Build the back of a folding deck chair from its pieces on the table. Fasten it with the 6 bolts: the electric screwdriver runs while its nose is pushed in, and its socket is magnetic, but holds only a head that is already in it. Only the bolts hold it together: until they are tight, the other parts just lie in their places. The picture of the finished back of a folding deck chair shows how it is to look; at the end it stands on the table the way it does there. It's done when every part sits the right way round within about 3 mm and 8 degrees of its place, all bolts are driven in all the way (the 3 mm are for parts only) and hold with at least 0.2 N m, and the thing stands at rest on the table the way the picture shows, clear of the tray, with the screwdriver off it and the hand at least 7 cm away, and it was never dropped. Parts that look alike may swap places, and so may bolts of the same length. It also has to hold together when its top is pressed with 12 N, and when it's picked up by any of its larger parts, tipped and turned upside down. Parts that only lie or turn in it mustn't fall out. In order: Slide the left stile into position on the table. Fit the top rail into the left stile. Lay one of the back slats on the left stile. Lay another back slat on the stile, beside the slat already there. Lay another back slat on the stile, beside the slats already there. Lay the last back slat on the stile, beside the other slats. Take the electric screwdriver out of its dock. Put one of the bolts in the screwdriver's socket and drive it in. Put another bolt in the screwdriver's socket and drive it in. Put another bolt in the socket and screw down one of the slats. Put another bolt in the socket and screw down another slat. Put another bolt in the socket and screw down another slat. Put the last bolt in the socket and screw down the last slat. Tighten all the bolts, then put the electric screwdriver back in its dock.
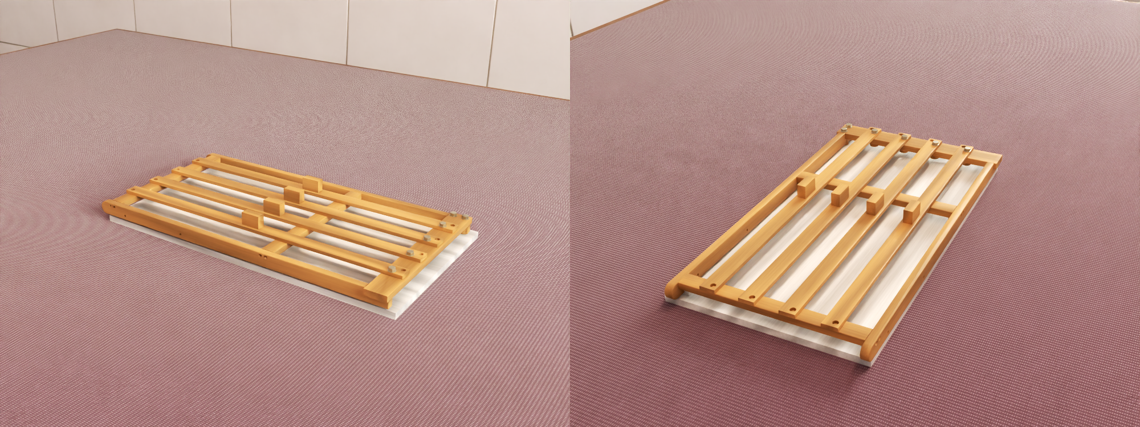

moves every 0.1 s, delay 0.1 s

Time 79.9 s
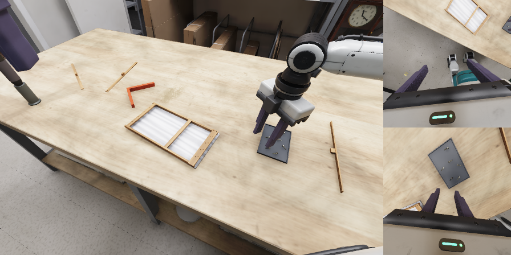C548 R562605336500600501534501406050e622530287 L445520289500600500599500517128e391487251

R548500499500520499504
R549500499499519500500
R550500498499519500503
R549500498500519499500
R548501499500519499504
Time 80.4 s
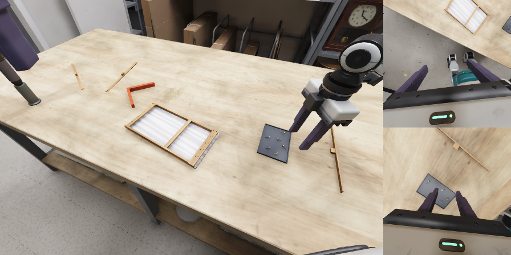C548 R590605335500600500497500400057e632533271 L445520289500600500599500517128e391487251

R549501499500519500500
R549501499500519500503
R546502499500517499500
R542505499500515499500
R532509499500509499500
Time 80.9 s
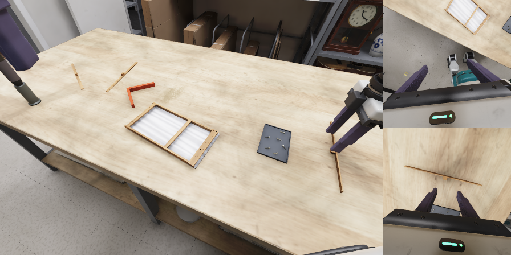C548 R615606334500600500463500407064e636535261 L445520289500600500599500517128e391487251

R520512499500503499500
R509509500
hold
hold
hold
